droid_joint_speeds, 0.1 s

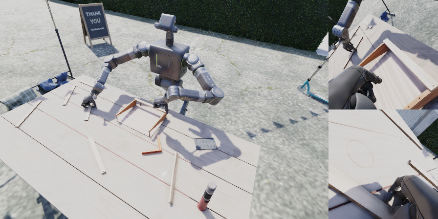R joints 53 53 -66 82 31 -74 88, 539 -437 -3, 0 0 -100, 61 -79 0, 23, tips 16 21 107, 16 73 107, 6 44 74, -10 40 66, -21 39 59. L joints 62 53 -56 109 102 -78 -47, 396 160 161, 0 0 -100, 11 99 0, 70, tips 15 12 123, 16 -102 125, 6 -43 74, -10 -41 66, -21 -39 60. Torso joints 274. Base. Camera 1210 611 948, -68 -35 -65, -50 87 5

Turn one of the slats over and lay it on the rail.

[0.00, 0.00, 0.00, 0.00, 0.00, 0.00, 0.00, 0.85, 0.000, 0.000, 0.000, 0.000, 0.000, 0.000, 0.000, 0.000, 0.000, 0.000, 0.000, 0.000, 0.000, 0.000, 0.000, 0.00, 0.00, 0.00, 0.00, 0.00, 0.00, 0.00, 0.27, 0.000, 0.000, 0.000, 0.000, 0.000, 0.000, 0.000, 0.000, 0.000, 0.000, 0.000, 0.000, 0.000, 0.000, 0.000, 0.000, 0.000, 0.000, 0.00]
